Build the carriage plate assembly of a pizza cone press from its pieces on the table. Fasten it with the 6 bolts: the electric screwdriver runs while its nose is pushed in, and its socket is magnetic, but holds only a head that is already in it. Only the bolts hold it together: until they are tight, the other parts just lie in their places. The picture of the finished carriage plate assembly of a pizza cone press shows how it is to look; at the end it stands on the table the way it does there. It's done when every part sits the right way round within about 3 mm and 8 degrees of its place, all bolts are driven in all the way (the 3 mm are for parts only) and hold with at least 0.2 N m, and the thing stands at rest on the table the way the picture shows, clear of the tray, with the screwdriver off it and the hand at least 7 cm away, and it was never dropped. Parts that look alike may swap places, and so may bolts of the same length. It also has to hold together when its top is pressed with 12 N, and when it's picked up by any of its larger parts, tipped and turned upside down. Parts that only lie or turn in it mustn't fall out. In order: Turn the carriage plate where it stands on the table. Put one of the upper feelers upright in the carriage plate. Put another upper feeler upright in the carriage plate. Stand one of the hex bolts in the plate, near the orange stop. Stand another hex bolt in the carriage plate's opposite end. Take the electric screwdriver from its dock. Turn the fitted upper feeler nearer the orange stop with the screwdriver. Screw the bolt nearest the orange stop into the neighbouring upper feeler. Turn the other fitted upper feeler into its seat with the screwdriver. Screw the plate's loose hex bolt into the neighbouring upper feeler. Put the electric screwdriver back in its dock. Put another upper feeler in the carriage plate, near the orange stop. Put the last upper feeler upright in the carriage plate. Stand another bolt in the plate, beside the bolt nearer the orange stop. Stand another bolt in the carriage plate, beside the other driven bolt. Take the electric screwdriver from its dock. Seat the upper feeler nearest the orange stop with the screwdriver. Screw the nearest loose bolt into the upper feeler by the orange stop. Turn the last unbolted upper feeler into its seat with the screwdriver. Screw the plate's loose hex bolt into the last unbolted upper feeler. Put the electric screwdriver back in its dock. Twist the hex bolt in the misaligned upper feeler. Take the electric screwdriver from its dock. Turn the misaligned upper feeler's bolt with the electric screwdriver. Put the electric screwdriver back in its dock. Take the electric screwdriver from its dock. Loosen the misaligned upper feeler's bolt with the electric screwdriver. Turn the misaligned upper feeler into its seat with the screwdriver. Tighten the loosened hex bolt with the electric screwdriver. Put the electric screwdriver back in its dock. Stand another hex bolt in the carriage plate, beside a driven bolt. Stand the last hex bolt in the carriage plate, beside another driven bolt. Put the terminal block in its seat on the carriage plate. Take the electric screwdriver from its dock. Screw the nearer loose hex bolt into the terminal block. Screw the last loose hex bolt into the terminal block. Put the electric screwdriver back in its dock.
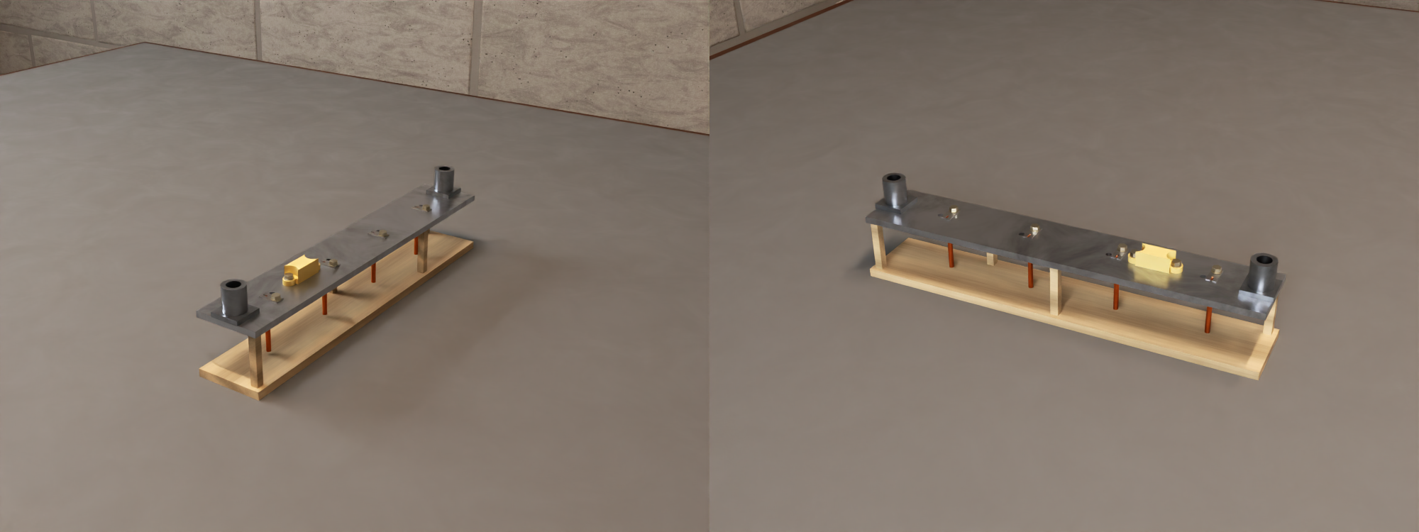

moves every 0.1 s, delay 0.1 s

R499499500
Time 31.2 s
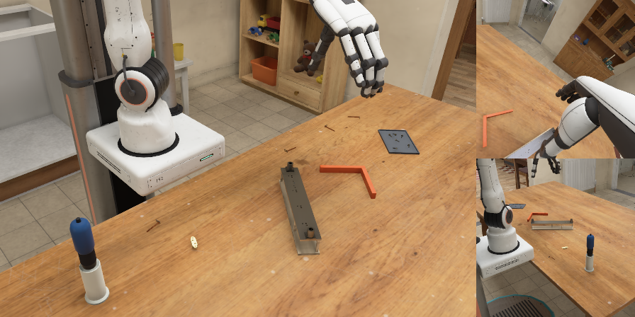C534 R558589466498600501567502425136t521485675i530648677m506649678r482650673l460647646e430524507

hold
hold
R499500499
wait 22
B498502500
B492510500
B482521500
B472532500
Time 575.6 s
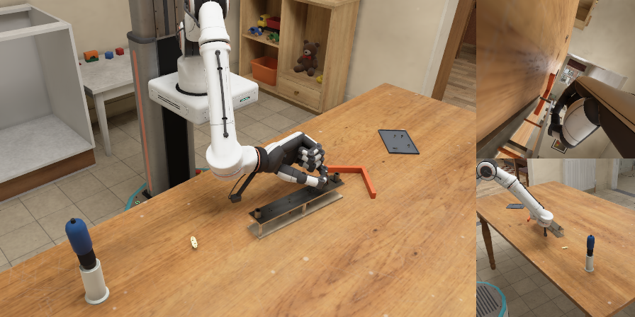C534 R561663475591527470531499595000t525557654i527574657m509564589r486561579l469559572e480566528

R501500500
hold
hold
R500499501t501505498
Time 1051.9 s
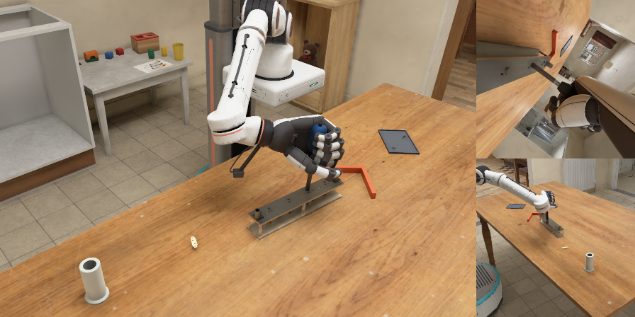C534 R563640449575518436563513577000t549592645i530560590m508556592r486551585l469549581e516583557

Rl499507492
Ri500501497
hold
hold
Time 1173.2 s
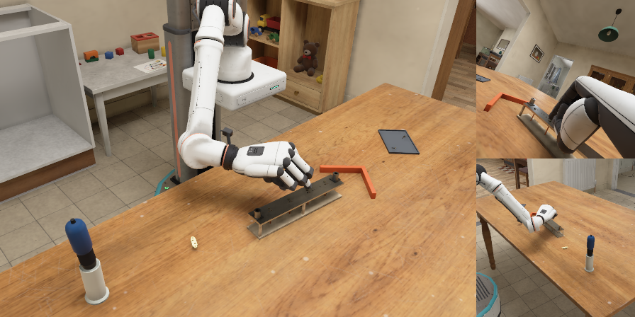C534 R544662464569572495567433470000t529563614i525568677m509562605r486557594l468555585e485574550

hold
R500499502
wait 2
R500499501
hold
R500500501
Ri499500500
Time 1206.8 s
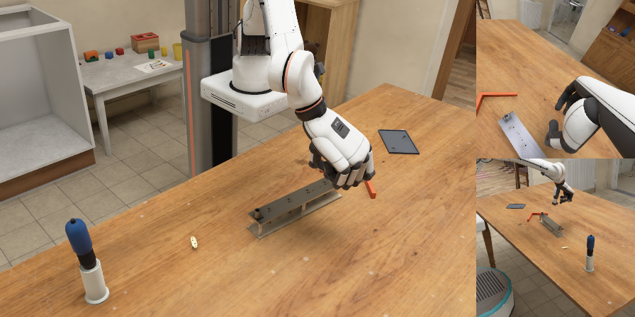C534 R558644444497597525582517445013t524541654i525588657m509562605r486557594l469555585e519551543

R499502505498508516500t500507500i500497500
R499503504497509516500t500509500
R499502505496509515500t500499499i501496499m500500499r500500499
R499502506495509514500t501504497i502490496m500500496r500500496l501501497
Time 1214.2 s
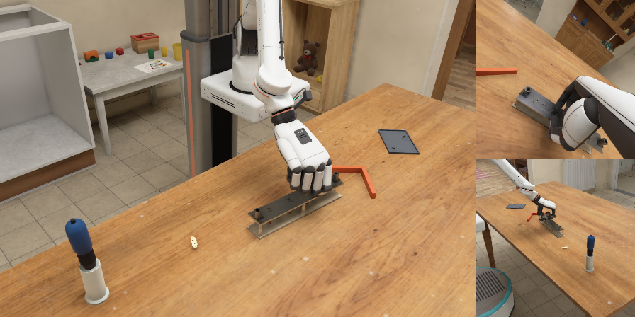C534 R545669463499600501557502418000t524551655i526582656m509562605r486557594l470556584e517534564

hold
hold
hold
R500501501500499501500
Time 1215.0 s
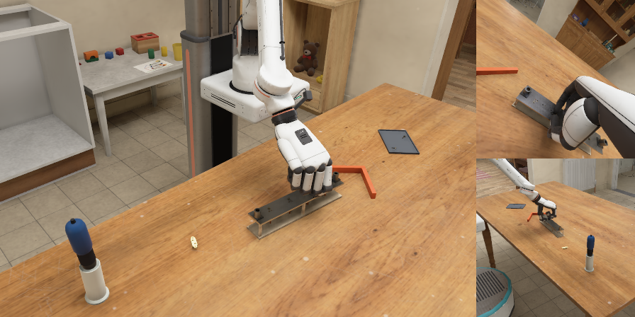C534 R545669463498600501557502418000t524554655i526581657m508562605r486557594l470556584e517534564

Rt500504500i500495500
Rt500499500i500499500
Rt500502498i500498498m500500499r500500498l500500499
Rt501503498i501497498m501500495r500500496l500500496
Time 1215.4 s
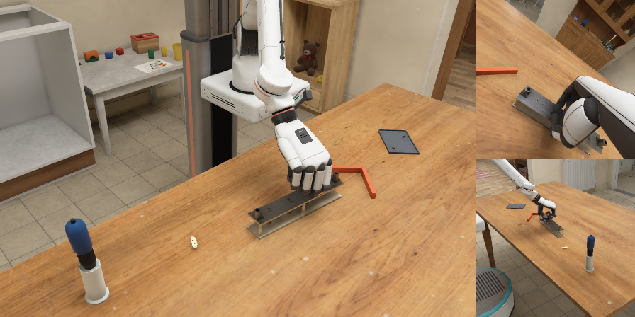C534 R545668463498600501557502418000t524557655i526577657m508562605r486557594l470556584e517534564

R500500501r500500496
Rm500500495r500500496l501500496
Rm500500495r500500496l500501497
Rr500501496l500501497
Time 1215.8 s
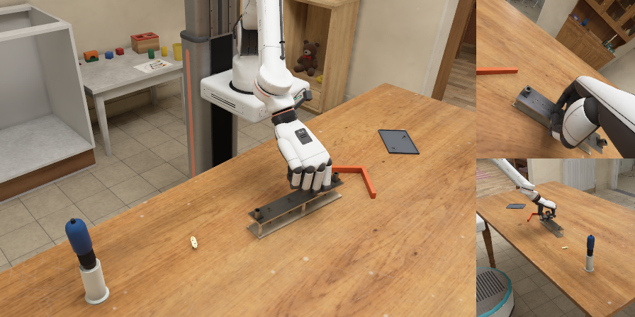C534 R545669463498600501557502418000t524557654i527577656m509562600r486557589l470556580e517534564

Rm500500496r500501496l500501497
Rm500500496r500501496l500501497
Rm500501496r500501497
Rr500501498l500501498
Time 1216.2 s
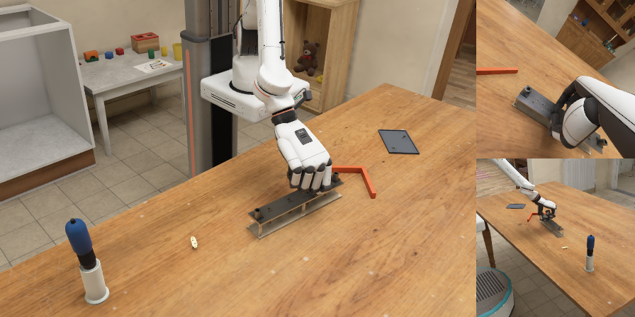C534 R545669463498600501557502418000t524557654i527577656m509562594r486558584l470557576e517534564

Rm500501499r499502498
hold
hold
hold
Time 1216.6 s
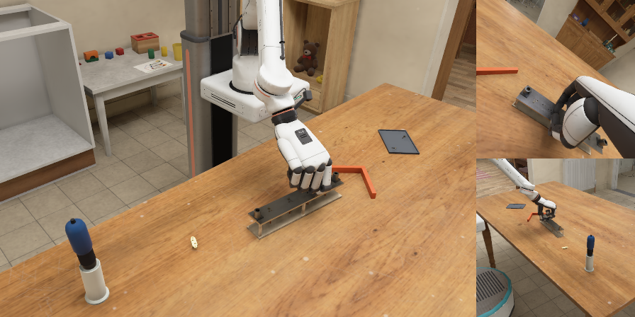C534 R545669463498600501557502418000t524557655i527577656m509563592r485560581l470558574e517534564

hold
hold
hold
hold
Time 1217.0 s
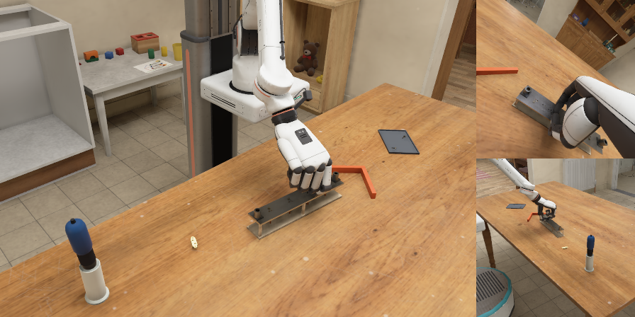C534 R545669463498600501557502418000t524557654i527577656m509563592r485560581l470558574e517534564

hold
Ri500497499
hold
hold
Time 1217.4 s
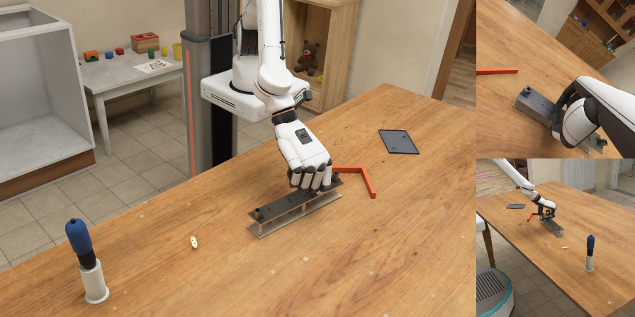C534 R545669463498600501557502418000t524557654i527576656m509563592r485560581l470558574e517534564

hold
hold
hold
R500500502
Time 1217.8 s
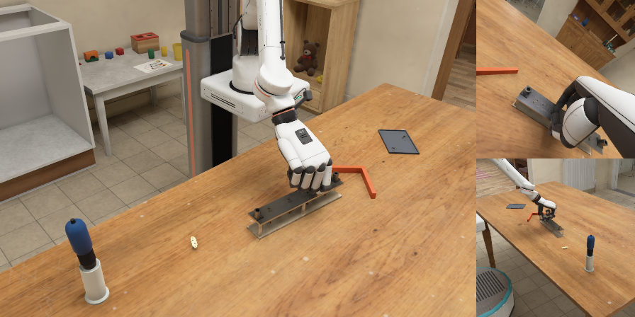C534 R545669463498600501557502418000t525558654i526576656m509563592r485560581l470558574e517534564

Rt500502499i500497499
hold
hold
hold
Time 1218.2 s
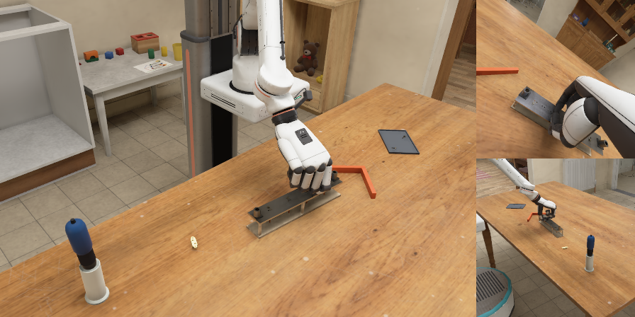C534 R545669463498600501557502418000t525559654i527575656m509563592r485560581l470558574e517534564

hold
hold
Rm500500499
R499500501i500498500l500501500
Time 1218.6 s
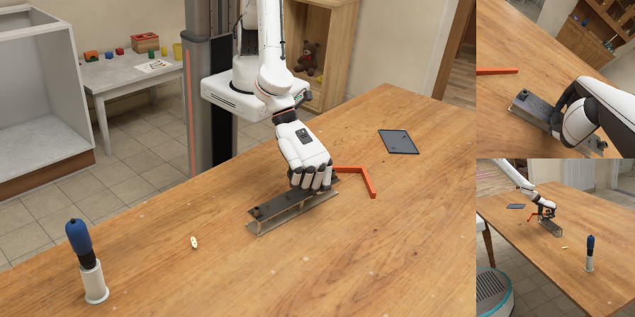C534 R545669463498600501557502418000t525558653i527575655m509563592r485560581l469558574e517534564

Rl500501500
Rl500500499
Rl500499500
hold
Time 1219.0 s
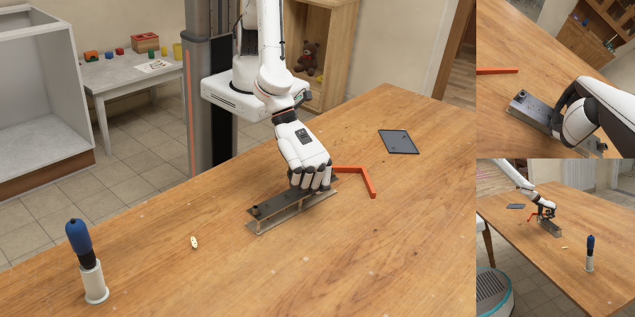C534 R545669463498600501557502418000t525559654i527574656m509563591r485560581l470559574e517534564

hold
hold
hold
hold
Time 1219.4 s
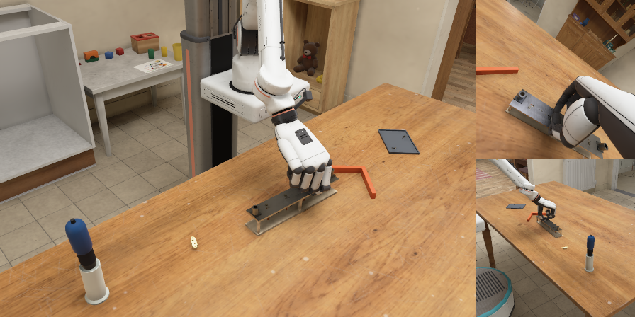C534 R545669463498600501557502418000t525559654i527574656m509563591r485560581l469558574e517534564

hold
hold
hold
hold
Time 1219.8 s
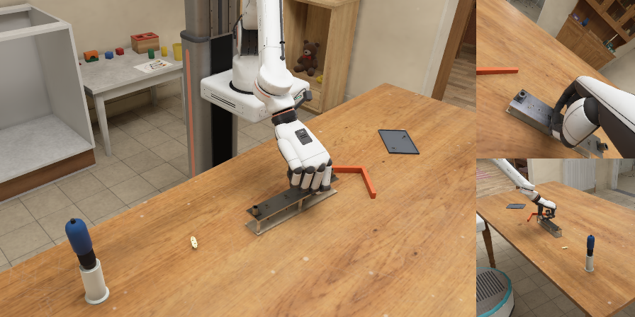C534 R545669463498600501557502418000t525559653i527574656m509563591r485560581l469558574e517534564

hold
hold
hold
hold
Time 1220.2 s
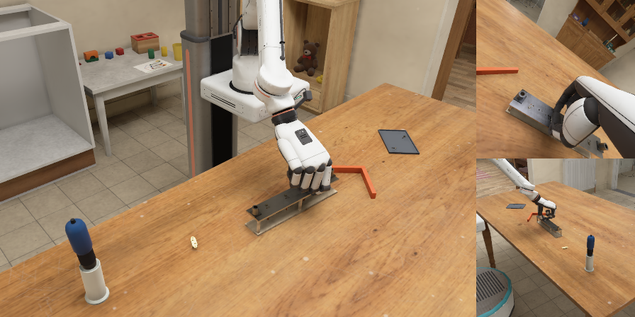C534 R545669463498600501557502418000t525559653i527574656m509563591r485560581l469558574e517534564

hold
hold
hold
hold
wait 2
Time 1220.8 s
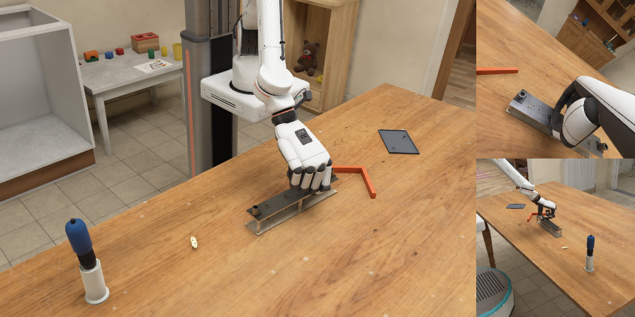C534 R545669463498600501557502418000t525559653i527574656m509563591r485560581l469558574e517534564

hold
hold
hold
hold
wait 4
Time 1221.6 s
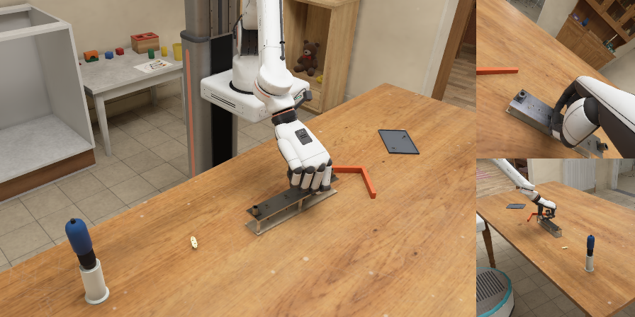C534 R545669463498600501557502418000t525559653i527574656m509563591r485560581l469558574e517534564

hold
hold
hold
hold
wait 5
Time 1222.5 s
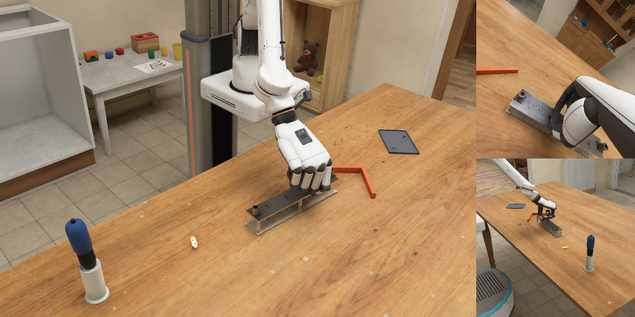C534 R545669463498600501557502418000t525559653i527574656m509563591r485560581l469558574e517534564

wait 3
R500499501
R500497501
R500496501
R500495501
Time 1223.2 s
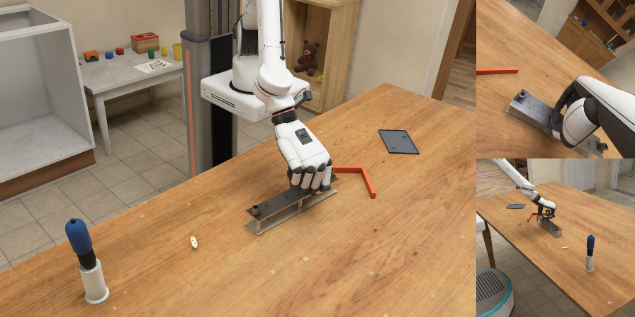C534 R545669463498600501557502418000t525559653i527574656m509563591r485560581l469558574e517534564

R501496501
hold
hold
hold
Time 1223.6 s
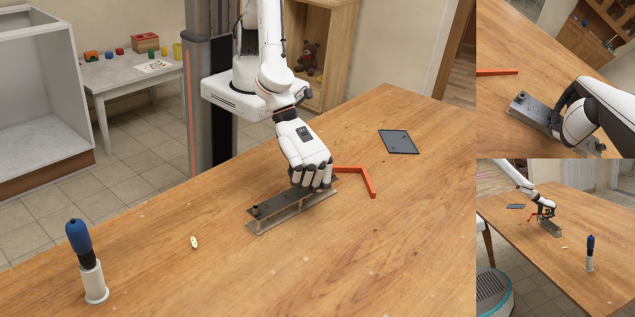C534 R545667464498600501558502418000t525559653i527574656m509563591r485560581l469558574e517534565

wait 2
Rt500501500i500499499m500500502r500499501l500500501
Rt500497501i500503500m500499507r501498506l501499505
Rt500493501i499507501m500500509r501499508l501497508
Rt500492501i499508501m499500509r500499508l501497508
Rm499500508r500499507l500499506
Rm500499505
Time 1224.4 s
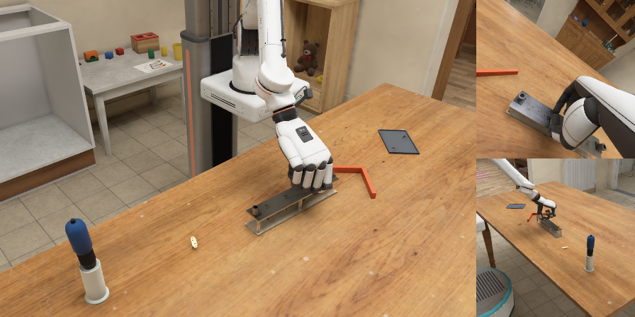C534 R545667463498600501557502418000t525553654i526580657m509563600r486559589l470555582e517534565

hold
hold
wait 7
R499499500
R497497498
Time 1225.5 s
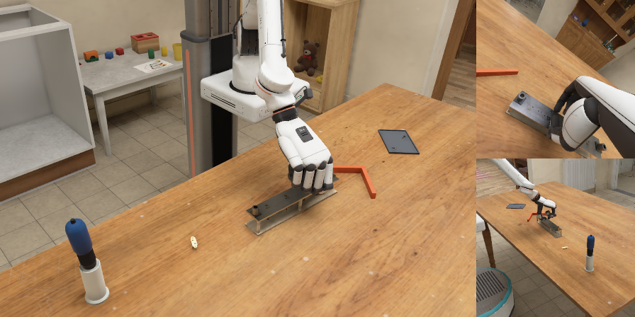C534 R545667463498600501557502418000t525551654i526583657m509562605r486558593l470556585e517534565

R495496496
R492495495
R490495494
R492495494
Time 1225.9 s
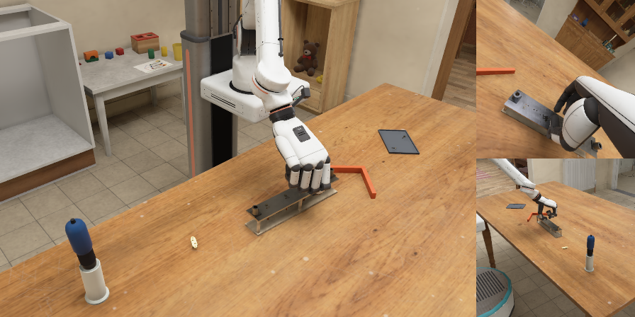C534 R543666462498600501558502418000t525551654i526583657m509562605r486558593l470556585e516534565

R495497496
hold
R499499501
hold
hold
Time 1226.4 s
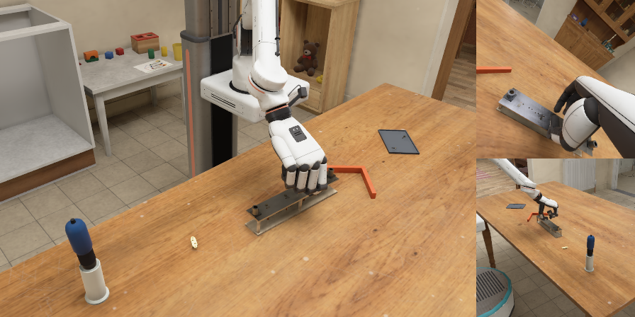C534 R541665460498600501558502418000t525551654i526583657m509562605r486558593l470556585e515534564

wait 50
R500499502
R501500505
R502501509500499500500
R503502512
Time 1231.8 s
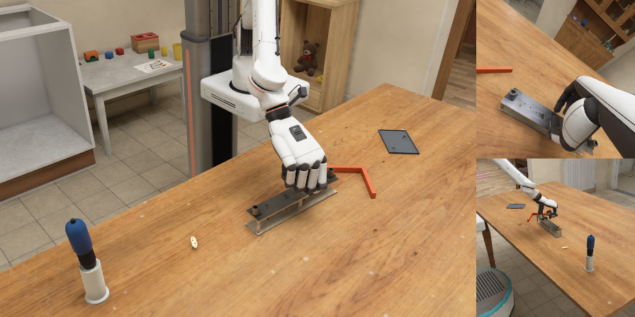C534 R541665461498600501558502418000t525551654i526583657m509562605r486558593l470556585e515534565

R503501513500498500500
R504502514
R503503510500499500500
R502503506
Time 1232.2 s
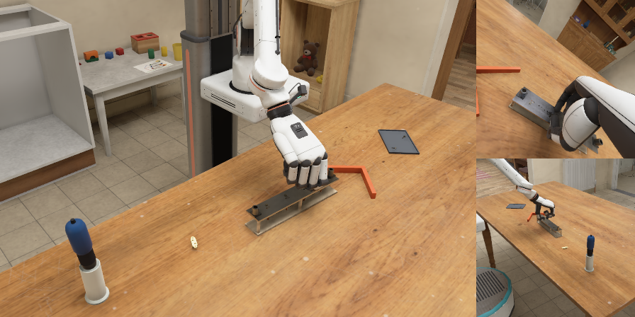C534 R543666466498600501559502420000t525551654i526583657m509562605r486558593l470556585e516533567

R501503502
R500503501
R499502501
R499501501
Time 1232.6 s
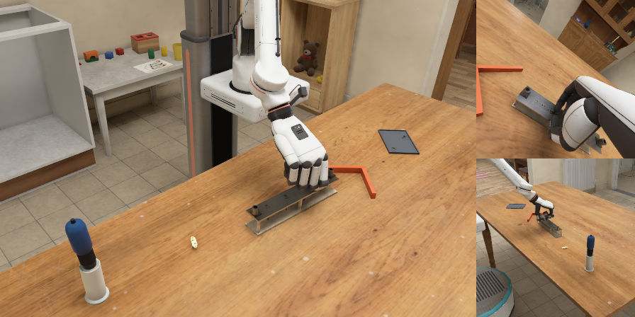C534 R543668467498600501560502420000t525551654i526583657m509562605r486558593l470556585e516533567

hold
hold
hold
hold
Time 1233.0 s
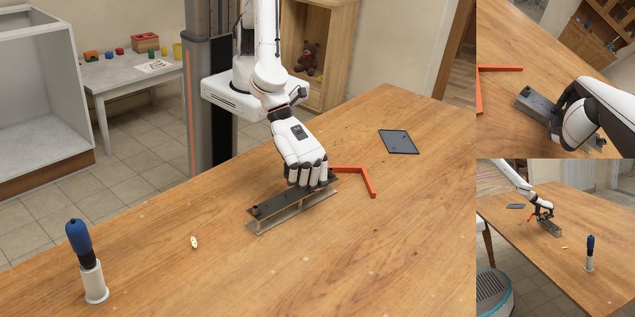C534 R543668467498600501560502420000t525551654i526583657m509562605r486558593l470556585e516533567

hold
hold
R501500500
R502500500500499499500
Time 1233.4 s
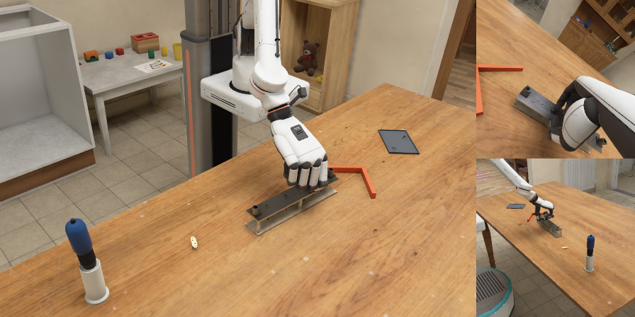C534 R543668467498600501560502420000t525551654i526583657m509562605r486558593l470556585e516533567

R501501500
R500500501500500500500
R500500501
hold
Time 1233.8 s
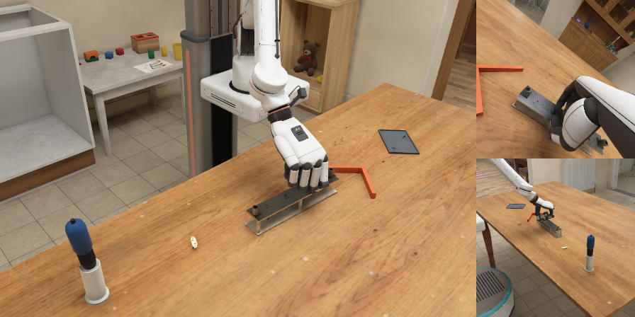C534 R543669467498600501560502420000t525551654i526583657m509562605r486557594l470556585e516533566

hold
hold
Rt500504500i500497500
Rt500505500i500495500
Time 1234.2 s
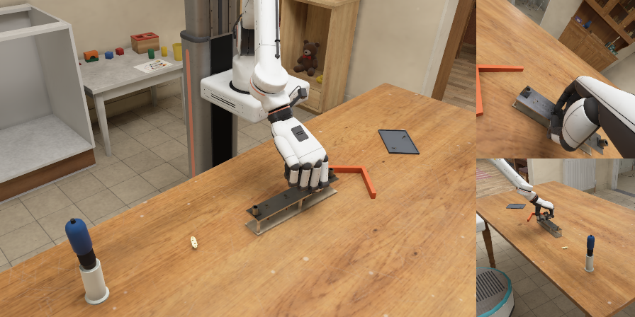C534 R543669467498600501560502420000t525551654i526583656m509562605r486557594l470556585e516533566

Rt500505500
Rt500504500i501495500
Rt500498500i501496501
Rt500500499i500499499m500500499l500500499
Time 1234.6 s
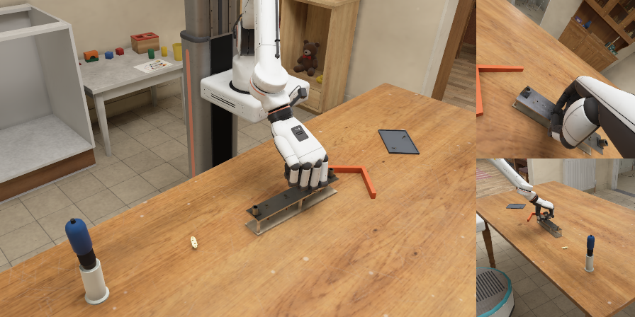C534 R543668467498600501560502420000t524555655i526578656m509562605r486557594l470556585e516533566

Rt500502498i500499498m500500496r500500496l500500496
Rt500504499i500498499m500499495
R500499501m500500495r500500496l501500496
Rm500500495r500500496l501501496
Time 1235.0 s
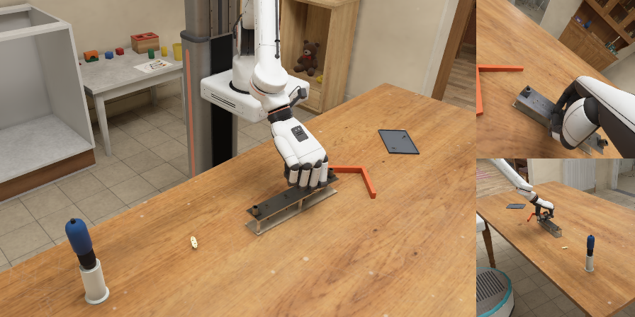C534 R543669467498600501560502420000t524556654i526576656m509561601r486557590l470556581e516533566

R500499501m500500496r500500496
Rt501503499m500501496r500501496
Rl499501498
Rm500501498r500502498
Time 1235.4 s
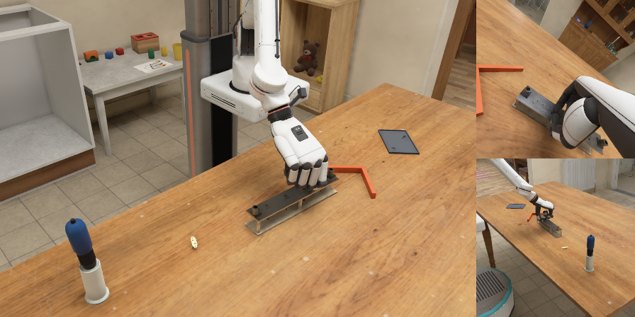C534 R543668467498600501560502420000t524556654i526575656m509562595r486558585l471557577e516533566

R500500500500495500500i500498499
R500500500500488500500
R500500500500484500500
R500500500500483500500
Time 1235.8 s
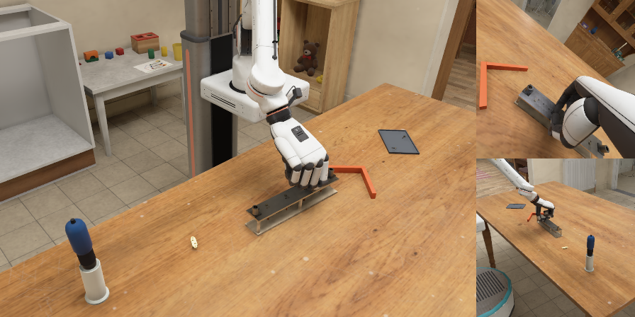C534 R544669467498600501569502428000t524557654i527574656m509563594r486560584l470557576e515534565

R500500500500488500500
hold
hold
hold
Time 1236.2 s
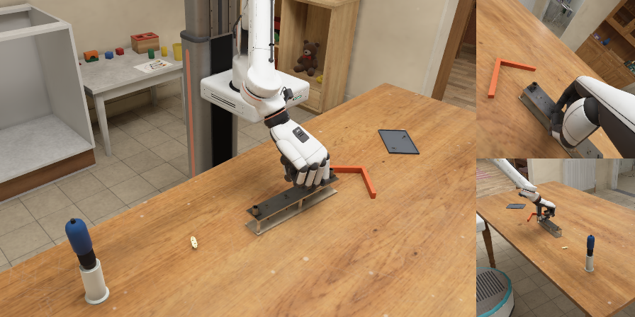C534 R544669467498600501579502438000t525557654i527574656m509563594r486560584l470557576e514536561

hold
R500500501500497500500
R501500501500490500500
R501500500500485500500t500503499
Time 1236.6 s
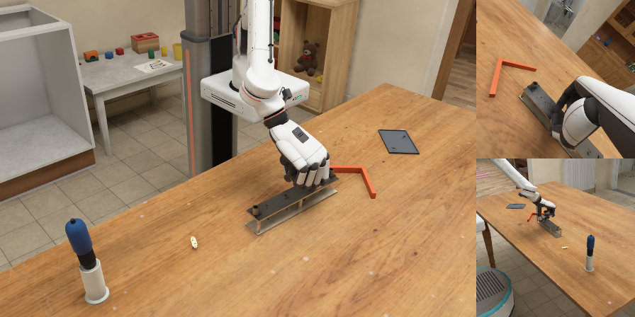C534 R544669467498600501581502442000t525557654i527574655m509563594r486560584l469558576e514536561

R501501501500484500500
R501500501500486500500
R501500501500492500500
hold
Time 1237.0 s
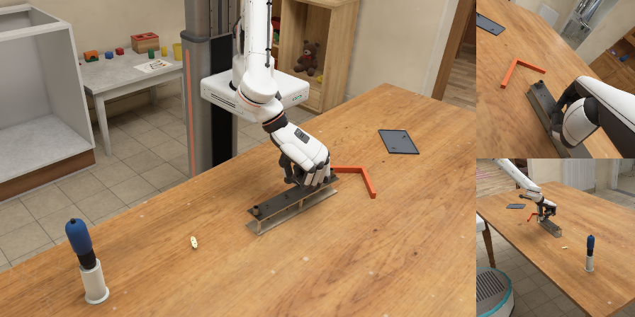C534 R545669467498600500592502460000t524557654i527573655m509562594r486560584l469558576e513539556

R500500501
hold
R500500500499499500500
R501500500499492500500
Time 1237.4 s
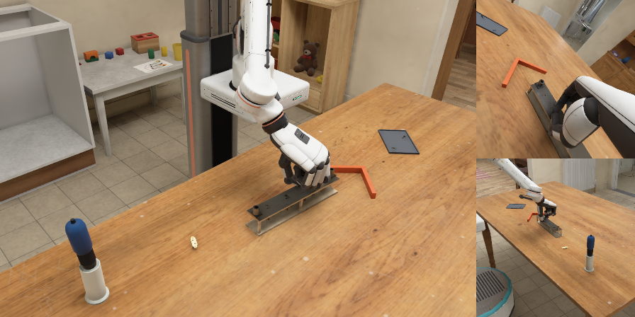C534 R545669467498600501592502461000t524558654i527573655m509562594r486560584l469558576e513539556

R501500501500486500500
R501501501500484500500
R501500501500485500500
R501500500500491500500
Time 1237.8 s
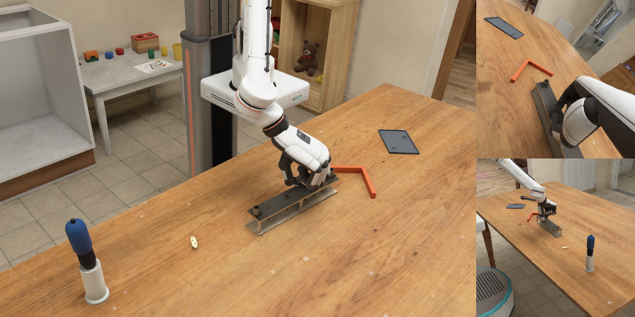C534 R545669467498600499598502481000t524557654i527574655m509562594r486560584l470558576e513542552

hold
hold
hold
R500500501500499500500
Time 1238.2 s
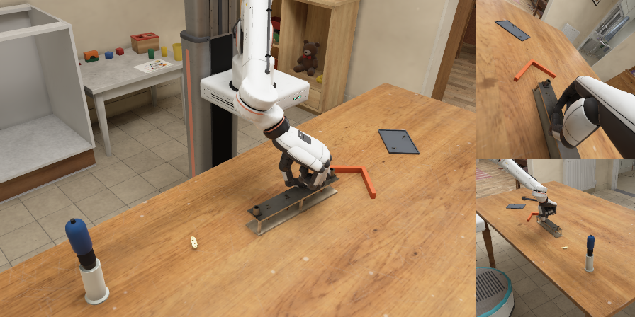C534 R545669467498600499599502486000t524557654i527573655m509562594r486560584l470558576e513543550

R501500501500494500500
R501500501500487500500
R501500501500484500500
R501501501500484500500
